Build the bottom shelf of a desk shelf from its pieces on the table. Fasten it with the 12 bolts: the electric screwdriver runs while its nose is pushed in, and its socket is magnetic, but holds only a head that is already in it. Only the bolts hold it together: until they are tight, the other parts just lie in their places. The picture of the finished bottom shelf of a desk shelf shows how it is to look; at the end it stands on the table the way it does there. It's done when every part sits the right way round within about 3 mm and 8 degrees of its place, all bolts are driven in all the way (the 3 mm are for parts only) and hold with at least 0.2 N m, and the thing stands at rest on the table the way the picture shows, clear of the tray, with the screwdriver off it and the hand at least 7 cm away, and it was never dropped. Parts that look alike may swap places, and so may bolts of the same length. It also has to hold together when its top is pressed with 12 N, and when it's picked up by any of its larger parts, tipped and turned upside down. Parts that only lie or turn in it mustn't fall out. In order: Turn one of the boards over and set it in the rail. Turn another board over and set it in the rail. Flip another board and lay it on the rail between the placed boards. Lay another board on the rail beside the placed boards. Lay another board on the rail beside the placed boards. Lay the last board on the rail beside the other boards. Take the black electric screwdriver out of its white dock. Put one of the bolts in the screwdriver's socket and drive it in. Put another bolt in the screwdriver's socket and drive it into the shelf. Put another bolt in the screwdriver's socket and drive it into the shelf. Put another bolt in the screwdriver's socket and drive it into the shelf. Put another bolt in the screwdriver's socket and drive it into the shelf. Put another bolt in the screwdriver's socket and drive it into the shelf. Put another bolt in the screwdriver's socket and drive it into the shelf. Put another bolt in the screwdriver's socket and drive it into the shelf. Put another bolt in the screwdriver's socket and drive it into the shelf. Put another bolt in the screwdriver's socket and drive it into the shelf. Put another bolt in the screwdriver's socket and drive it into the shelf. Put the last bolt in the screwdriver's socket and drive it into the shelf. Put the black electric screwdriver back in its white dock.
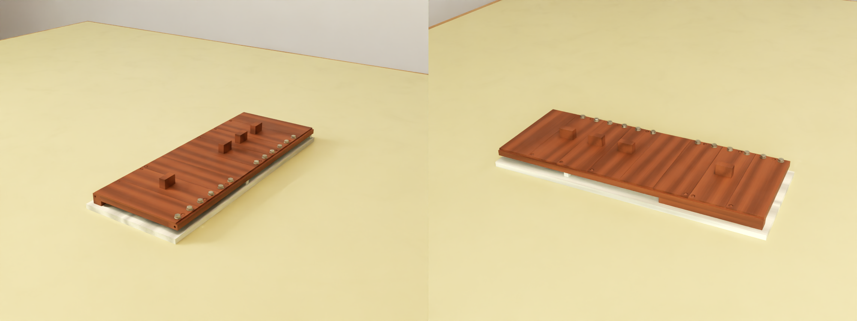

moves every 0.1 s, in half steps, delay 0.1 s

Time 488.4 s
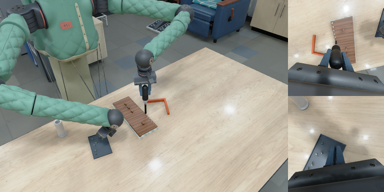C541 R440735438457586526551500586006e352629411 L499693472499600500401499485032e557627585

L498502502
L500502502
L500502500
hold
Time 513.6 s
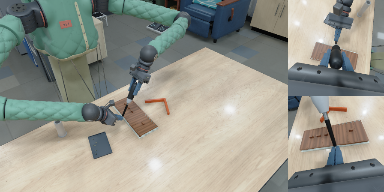C541 R467721457558567547562501422001e317643413 L482687469459585468439500579032e558644602

hold
hold
hold
hold
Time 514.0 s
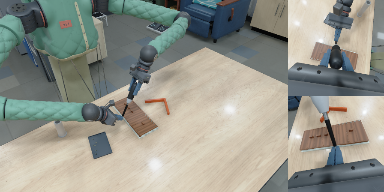C541 R467721457558567547562501422001e317643413 L482687469459585468439500579032e558644602

hold
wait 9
R498496502500500500514
R500498502500500500507
hold
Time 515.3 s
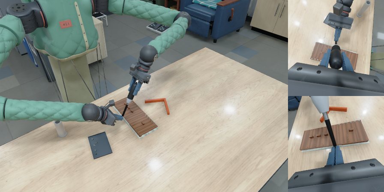C541 R467721457558566547562501422002e317643413 L482687469459585468439500579032e558644602

hold
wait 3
R490502498500500502500 L505488509
R479512491 L513478518502498498500
R468514483504508515500 L519474523510486498500
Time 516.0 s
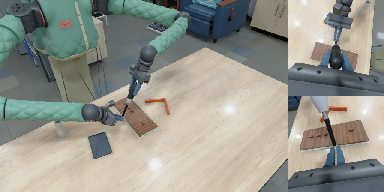C541 R467721457558567547562501422008e316643413 L482687470459585468439500579032e558644603

R459510478509518532500 L516476527523468497500e505470491
R457504477512526542500 L512482526531456495500
R459502479513528549500e524452489 L511488524533452493500
R461500480511530550500 L509492522531450493500
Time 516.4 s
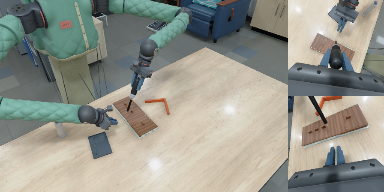C541 R458725452549575545551517416008e314638412 L486683475468591474424491564032e559637603

R463500480507532550500 L509496522530450490500
R462500482505534549500 L507500521528448488500
R462496482503534549500 L507502521524446486500
R460498482501536549500 L505506521523446483500
